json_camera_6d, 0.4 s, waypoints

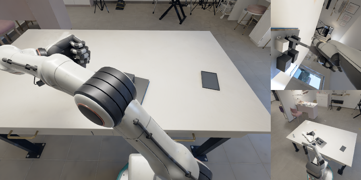R -178 -138 614, 96 18 23, -2 -74 68, 0, tips 92 135 113, 31 45 96, 8 45 80, -16 45 71, -41 60 63. Base. Head 0 50. Camera 592, 0 -64 -77
{"arm": {"position": [-0.178, -0.138, 0.614], "rotation": [-0.292, 0.653, 0.699, -0.024, -0.736, 0.677], "gripper": 0.000, "thumb": [0.092, 0.135, 0.113], "index": [0.031, 0.045, 0.096], "middle": [0.008, 0.045, 0.080], "ring": [-0.016, 0.045, 0.071], "little": [-0.041, 0.060, 0.063]}, "base": [0.000, 0.000, 0.000], "head": [0.000, 0.874]}

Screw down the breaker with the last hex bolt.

{"arm": {"position": [-0.170, -0.118, 0.634], "rotation": [-0.298, 0.654, 0.695, -0.024, -0.733, 0.680], "gripper": 0.000, "thumb": [0.091, 0.136, 0.114], "index": [0.031, 0.045, 0.092], "middle": [0.008, 0.049, 0.081], "ring": [-0.017, 0.047, 0.068], "little": [-0.041, 0.059, 0.064]}, "base": [0.000, 0.000, 0.000], "head": [0.001, 0.875]}
